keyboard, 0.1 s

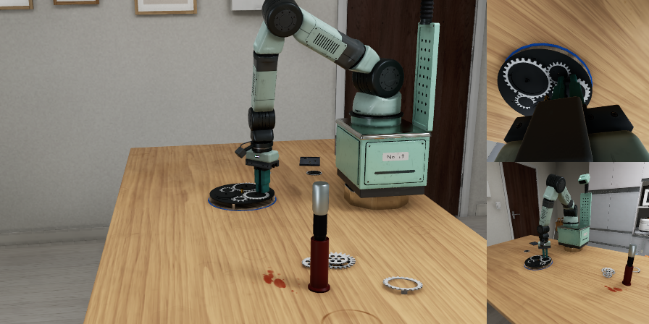R 50 555 1735, 0 100 0, 78 0 -63, 11. Camera 594, 0 26 97, 100 2 0

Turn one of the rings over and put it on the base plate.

> a1 s1 x11
